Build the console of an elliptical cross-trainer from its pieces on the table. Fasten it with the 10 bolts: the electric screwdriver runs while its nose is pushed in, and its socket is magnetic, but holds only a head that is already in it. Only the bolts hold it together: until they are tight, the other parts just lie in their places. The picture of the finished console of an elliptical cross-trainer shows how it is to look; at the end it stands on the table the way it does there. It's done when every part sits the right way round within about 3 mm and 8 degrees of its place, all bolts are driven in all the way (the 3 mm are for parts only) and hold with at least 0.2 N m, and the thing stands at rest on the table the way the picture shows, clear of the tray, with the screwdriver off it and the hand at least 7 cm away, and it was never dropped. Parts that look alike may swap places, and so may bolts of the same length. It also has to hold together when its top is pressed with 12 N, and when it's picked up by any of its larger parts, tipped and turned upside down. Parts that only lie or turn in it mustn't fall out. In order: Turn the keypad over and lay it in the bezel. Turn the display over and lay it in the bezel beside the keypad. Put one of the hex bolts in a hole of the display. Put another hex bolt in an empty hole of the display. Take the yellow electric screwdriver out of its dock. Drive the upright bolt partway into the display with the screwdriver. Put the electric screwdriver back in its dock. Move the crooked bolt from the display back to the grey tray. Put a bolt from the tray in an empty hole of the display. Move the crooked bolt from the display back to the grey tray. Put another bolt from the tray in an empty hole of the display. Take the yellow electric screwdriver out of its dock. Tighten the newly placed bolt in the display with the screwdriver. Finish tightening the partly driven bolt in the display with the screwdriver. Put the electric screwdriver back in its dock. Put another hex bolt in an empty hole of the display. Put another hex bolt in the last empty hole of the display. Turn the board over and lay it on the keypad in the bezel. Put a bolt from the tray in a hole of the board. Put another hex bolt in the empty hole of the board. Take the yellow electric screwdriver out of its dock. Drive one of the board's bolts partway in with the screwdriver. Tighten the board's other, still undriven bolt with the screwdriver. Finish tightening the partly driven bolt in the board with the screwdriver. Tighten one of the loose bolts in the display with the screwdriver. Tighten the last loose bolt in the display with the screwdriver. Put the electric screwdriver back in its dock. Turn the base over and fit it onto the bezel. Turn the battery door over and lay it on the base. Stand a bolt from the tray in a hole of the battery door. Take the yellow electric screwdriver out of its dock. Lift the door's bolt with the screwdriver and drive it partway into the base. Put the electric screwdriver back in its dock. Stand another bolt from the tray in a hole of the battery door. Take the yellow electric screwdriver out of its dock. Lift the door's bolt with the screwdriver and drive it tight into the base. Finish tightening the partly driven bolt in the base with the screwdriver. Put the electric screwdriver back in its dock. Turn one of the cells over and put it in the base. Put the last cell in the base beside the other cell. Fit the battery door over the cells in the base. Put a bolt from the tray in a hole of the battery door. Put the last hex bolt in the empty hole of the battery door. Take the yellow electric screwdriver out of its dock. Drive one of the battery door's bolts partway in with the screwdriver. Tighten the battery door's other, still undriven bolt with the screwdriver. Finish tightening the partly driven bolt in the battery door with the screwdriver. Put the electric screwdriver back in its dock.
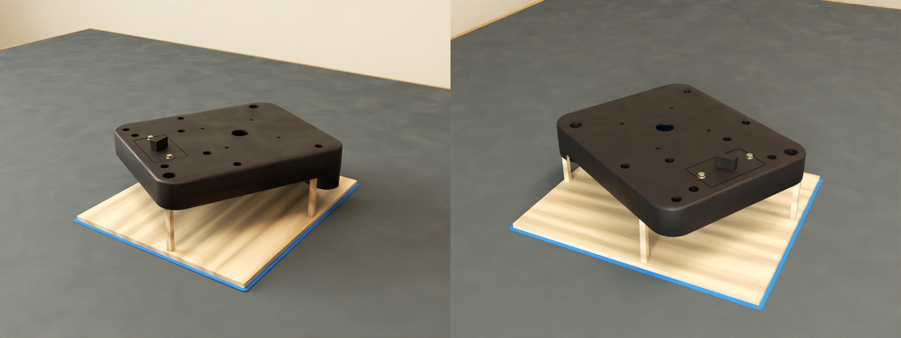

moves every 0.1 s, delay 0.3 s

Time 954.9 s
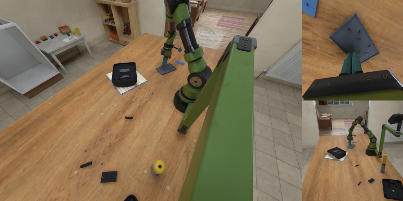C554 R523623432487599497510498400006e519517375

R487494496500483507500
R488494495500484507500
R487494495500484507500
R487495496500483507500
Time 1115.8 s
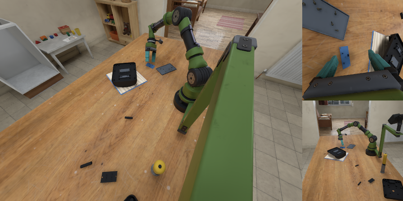C554 R496619436494584447455450426093e535538406

R500502500507484505500
R499501500507484505500
R499501501507484505500
R500501500507484505500
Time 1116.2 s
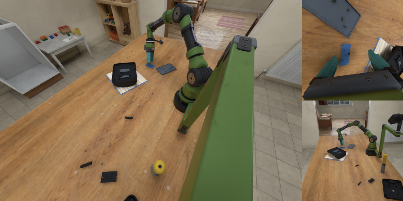C554 R496620436499589455479456413093e535534403

R500502500507484504500
R500502501506484504500e505494497
R499502500506483504500
R500502501507483504500
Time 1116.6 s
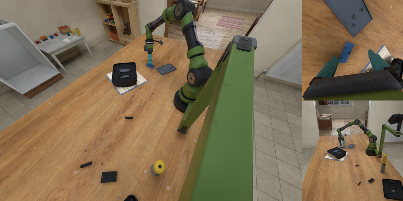C554 R495621436502594466504465406093e536530401

R500503500506484504500
R499503500506484503500
R499503500506483503500
R499504500506483503500
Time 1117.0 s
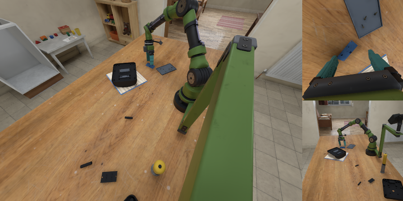C554 R495622436504597476530476408093e538527399

R499504501506484503500
R499504501506484503500
R499504501506484503500
R499503500506485503500
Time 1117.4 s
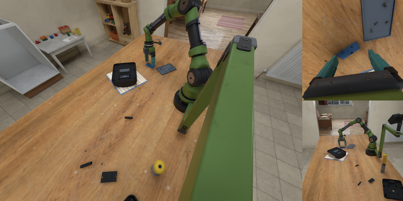C554 R495623436504599486554486417093e539525397

R499502500505488502500
R499502501503491501500
R499502500502494501500
R499501500501496501500
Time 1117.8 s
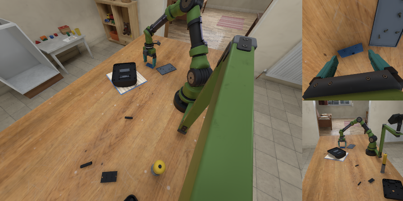C554 R494625437501600496573496432093e540523395

R499500501501498500500
hold
hold
hold
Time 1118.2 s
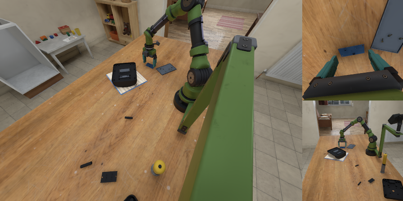C554 R494626437500600500580500440093e541522395

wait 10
R500503500
R500509500
R501512500
R501510500
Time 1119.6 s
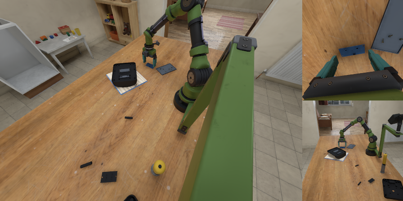C554 R494626437500600500580500440093e541522395

R501507501
R500505500
R500503500
hold
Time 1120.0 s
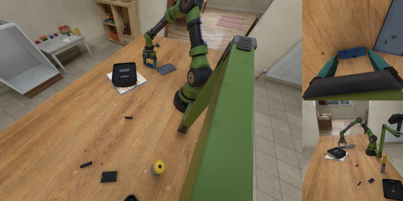C554 R494630437500600500580500440093e540524396

hold
R500500500500500500495
hold
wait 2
R500500500500500500495
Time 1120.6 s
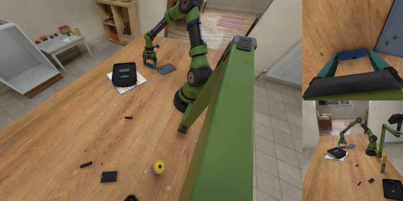C554 R494631437500600500580500440093e540525397

hold
R500500500500500500495
hold
hold
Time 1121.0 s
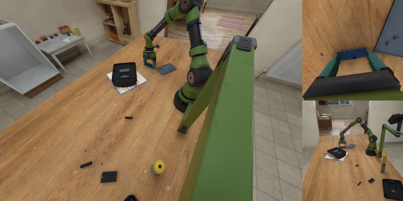C554 R494631437500600500580500440083e540525397

hold
R500500500500500500495
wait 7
R500498500
R500489499500501501500
R498479497500504501500
R494474493500509501500
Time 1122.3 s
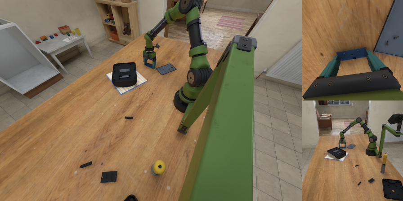C554 R494631437500600500580500440081e540525397

R489473489500515502500
R487475487501517502500
R487478488501518502500
R488481488500518503500
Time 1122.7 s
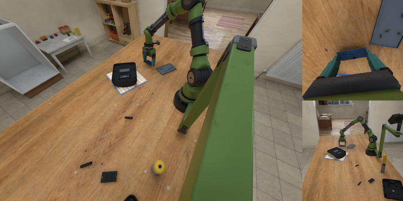C554 R492622435498600501573501432081e541521393

R488483487500518503500
R488484487501518503500
R488486487501518502500
R488488486500518502500
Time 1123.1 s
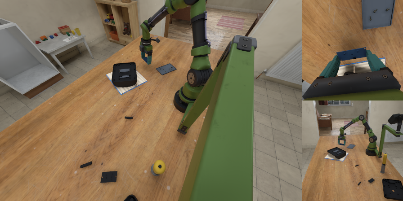C554 R487612429495600502552505415081e540515385

R487490486500518503500
R487491486501518503500
R488491486501518503500
R488491487500518503500
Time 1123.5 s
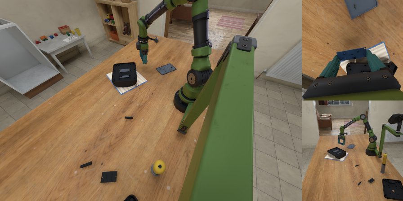C554 R481606423492600505526507404081e538511378

R488491487500518503500
R488492486501518502500
R488493486501518502500
R488495486500518503500
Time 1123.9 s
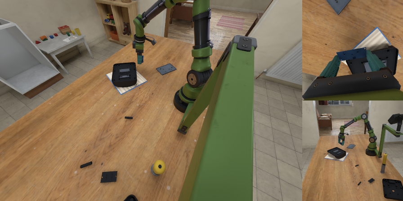C554 R476602417490599509498508400081e537508372

R488496487500518503500
R487497488501518503500
R487498489501518502500
R488499488501518502500
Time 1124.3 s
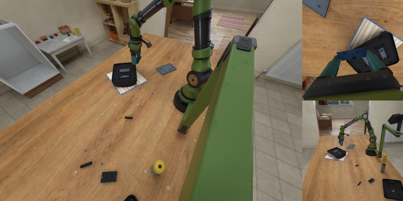C554 R471600411489599512470509405081e535507367

R488499488501518503500e495500497
R488500488501518503500
R488502487500519503500
R488503487500519503500
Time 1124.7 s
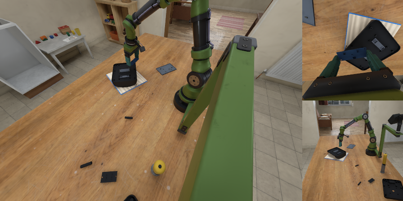C554 R465599406490598517445509417081e532507364

R489504488501518503500
R490504487501518503500
R490505487500518503500
R490508487500518503500
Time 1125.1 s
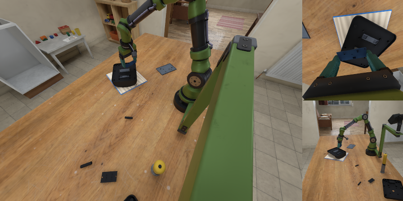C554 R460600400491597521424506436081e529507363

R490510487501518502500
R489512487501518503500
R490515487501518503500
R491516490501514502500
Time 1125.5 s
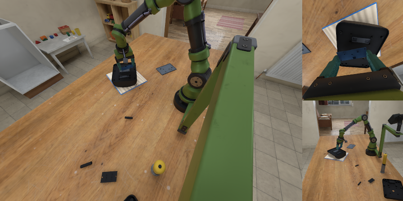C554 R456603394493597524409503459081e525508361

R493516493500510502500
R496514496500506501500
R498510498
R499507500
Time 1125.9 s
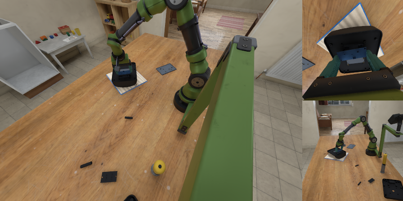C554 R451609389496596526402501482081e518511359

R500505500
hold
hold
hold
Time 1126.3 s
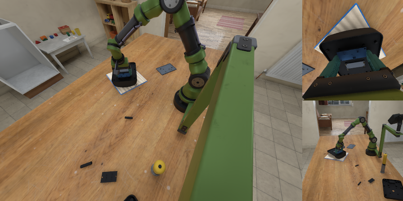C554 R451614389496596527401500485081e515513359

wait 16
R499500500
R499500500501500501500
R499503500
R499505500
R500505499
R501504499
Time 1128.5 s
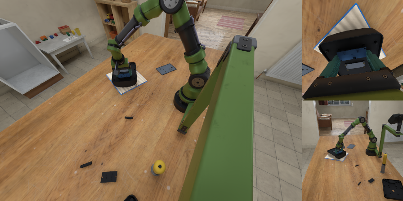C554 R450614389496596527401500485081e514513359

hold
hold
hold
hold
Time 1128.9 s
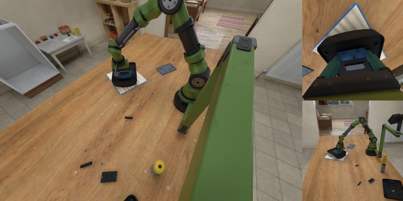C554 R450616389495596527401499485081e514514359

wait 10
R500501501
hold
R500501502499500500500
hold
hold
hold
hold
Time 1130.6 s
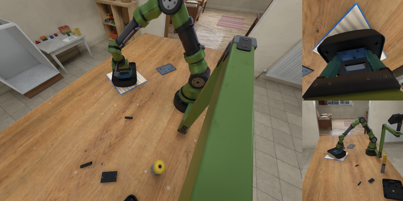C554 R450616389496596527401500485081e514514359

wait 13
R500501501500500501514
R500501501500500501507
hold
hold
hold
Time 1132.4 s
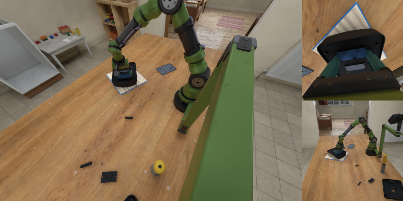C554 R450616389495596526401499485081e514514360

hold
hold
hold
hold
hold
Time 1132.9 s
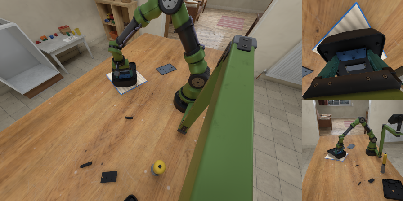C554 R451616389495596526401499485088e514514360

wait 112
R500500500500500500495
hold
hold
R500500500500500500495
hold
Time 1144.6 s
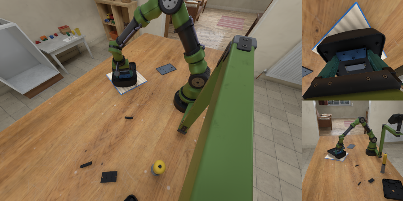C554 R450616389495596526401499485085e514514360

hold
hold
R499500500500500499495
hold
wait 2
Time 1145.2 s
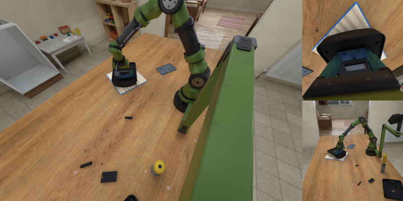C554 R450616389495596526401499485081e514514360

hold
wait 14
R499500499501500500500
hold
R499500498501500499500
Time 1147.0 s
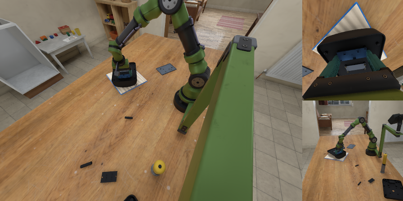C554 R450616389496596526401499485081e514514360

R499500499
hold
hold
hold
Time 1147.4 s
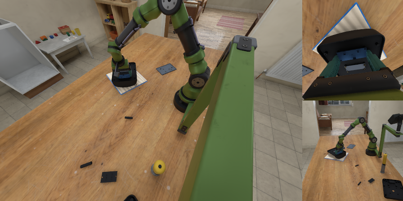C554 R450616389496596528401500485081e513514359

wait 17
R500500500499500500500
hold
hold
R500500500
hold
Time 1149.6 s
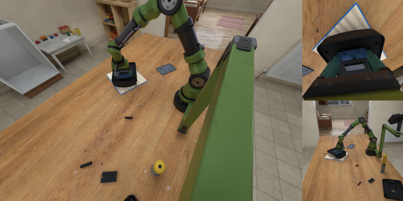C554 R450616389496596527401500486081e513514359

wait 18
R500501500500500501500
hold
hold
hold
hold
hold
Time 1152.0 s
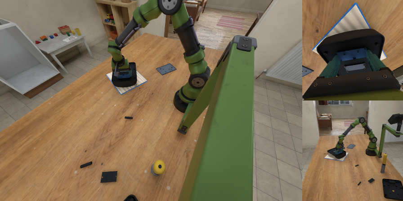C554 R450616389496596527401500486081e513514359

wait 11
R500501500500500500514
R500501500500500500507
hold
hold
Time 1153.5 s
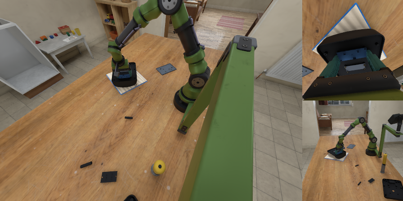C554 R450616389496596527401500486081e513514359

hold
hold
hold
hold
